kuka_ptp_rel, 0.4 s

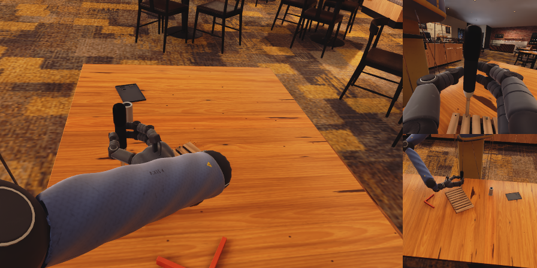R joints 22 61 -51 92 -68 62 88, 487 -276 179, -27 96 0, 96 27 0, 23, tips 0 -22 177, 15 23 178, -15 23 177. Torso joints 864. Base. Camera 275 -962 708, 46 67 -58, 86 -50 10

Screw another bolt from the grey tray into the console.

PTP_REL {A1 -1.48, A2 0.81, A3 0.66, A4 1.28, A5 0.94, A6 -0.14, A7 0.33}
GRIP(7.9)
